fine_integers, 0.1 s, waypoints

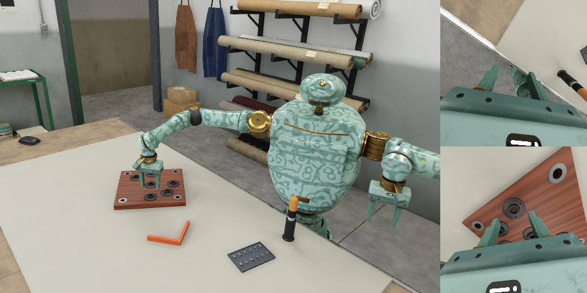R 410 -627 86, 0 0 -100, 22 -98 0, 60. L 439 281 233, 0 1 -100, 0 -100 -1, 60. Base. Camera 1447 140 863, -84 -36 -42, -41 91 4
40980,-62705,8622,-31205,-3463,-53,6040,43903,28078,23289,-31362,-10,-26,6033,0,0,0

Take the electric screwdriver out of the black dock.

40980,-62705,9222,-31238,-3493,-56,6040,43941,28001,23231,-31456,23,28,6033,6,35,5
